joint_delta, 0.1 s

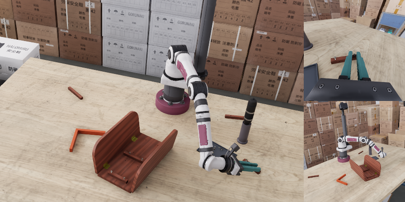R joints -26 84 53 44 95 13, 343 423 28, -49 80 -34, 85 53 4, 13. Camera 1606 226 1195, -79 -16 -59, -25 97 7

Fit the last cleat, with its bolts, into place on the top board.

R500496504500500500500
